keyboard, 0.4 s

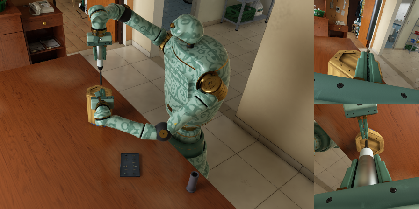R -216 694 1216, 0 100 0, -97 0 -26, 31. L -209 888 1201, -17 0 99, 99 -1 17, 2. Base. Camera 1133, 6 62 78, 100 -9 0

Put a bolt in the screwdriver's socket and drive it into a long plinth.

R> x31 L> a5 r11 w6 z3
